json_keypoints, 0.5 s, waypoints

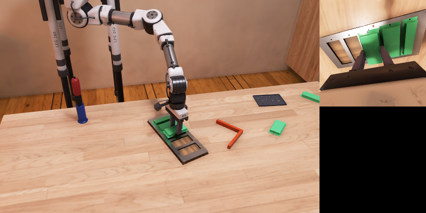R 737 356 47, 0 0 -100, -95 -30 0, 42. Base. Camera 1696 79 894, -79 17 -59, 21 98 0
{"arm": {"points": [736.8, 356.3, 167.3, 766.8, 365.6, 47.4, 707.6, 347.1, 47.2]}, "base": [0.0, 0.0, 0.000]}

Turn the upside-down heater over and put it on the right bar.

{"arm": {"points": [728.5, 349.3, 159.4, 762.1, 362.6, 42.0, 712.5, 347.2, 37.6]}}
